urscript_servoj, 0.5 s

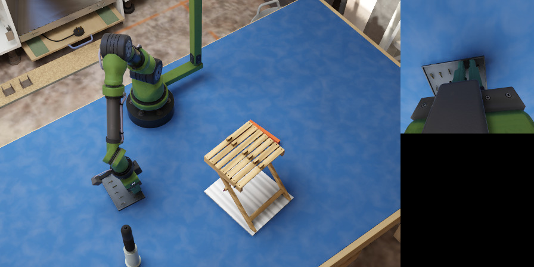R joints 55 28 11 118 -7 50 -150, 258 -218 26, 1 20 -98, 100 -5 0, 12. Camera 1139 -574 1605, -48 33 -81, 57 82 0
servoj([0.9579, 0.4814, 0.1845, 2.0651, -0.1305, 0.8653, -2.6119])
rq_move(223)

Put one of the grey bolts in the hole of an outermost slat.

servoj([0.9561, 0.5070, 0.1817, 2.0646, -0.1226, 0.8344, -2.6004])
rq_move(255)
